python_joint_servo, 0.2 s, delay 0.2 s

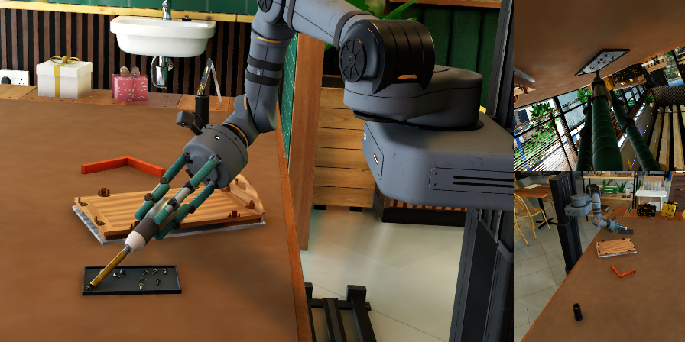R joints -50 113 71 94 34 82 -31, 486 -3 79, 51 71 -48, -86 40 -33, 37. Torso joints 759. Base. Camera 337 1227 528, -1 -96 -28, -100 -1 6
arm.servo_j([-0.875, 1.970, 1.245, 1.636, 0.587, 1.429, -0.544])
arm.gripper.move(0.037)
torso.move(0.759)
base.move(0.000, 0.000, 0.000)

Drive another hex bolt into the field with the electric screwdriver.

arm.servo_j([-0.829, 1.977, 1.239, 1.623, 0.524, 1.457, -0.547])
arm.gripper.move(0.020)
torso.move(0.761)
